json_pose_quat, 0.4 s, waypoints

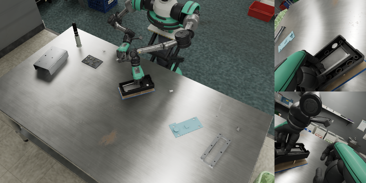R 521 -53 134, 44 27 -86, 88 4 46, 11, tips 17 29 106, 18 66 107, 7 43 74, -10 41 66, -21 39 60. L 590 88 68, -12 -11 -99, -64 -75 17, 1, tips 15 -38 124, 23 -54 126, 6 -53 126, -10 -43 56, -22 -41 51. Base. Camera 1525 736 1349, -52 -36 -77, -56 83 -1
{"right": {"position": [0.521, -0.053, 0.134], "rotation": [0.076, 0.643, 0.718, 0.256], "gripper": 0.011, "thumb": [0.017, 0.029, 0.106], "index": [0.018, 0.066, 0.107], "middle": [0.007, 0.043, 0.074], "ring": [-0.010, 0.041, 0.066], "little": [-0.021, 0.039, 0.060]}, "left": {"position": [0.590, 0.088, 0.068], "rotation": [0.075, 0.935, -0.344, -0.038], "gripper": 0.001, "thumb": [0.015, -0.038, 0.124], "index": [0.023, -0.054, 0.126], "middle": [0.006, -0.053, 0.126], "ring": [-0.010, -0.043, 0.056], "little": [-0.022, -0.041, 0.051]}, "base": [0.000, 0.000, 0.000]}

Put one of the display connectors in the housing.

{"right": {"thumb": [0.018, 0.028, 0.107], "index": [0.018, 0.065, 0.107], "middle": [0.007, 0.044, 0.074]}, "left": {"position": [0.590, 0.088, 0.066], "rotation": [0.072, 0.937, -0.338, -0.044], "gripper": 0.000, "thumb": [0.015, -0.047, 0.122], "index": [0.022, -0.050, 0.123], "middle": [0.006, -0.048, 0.123], "ring": [-0.011, -0.042, 0.056], "little": [-0.021, -0.041, 0.051]}}
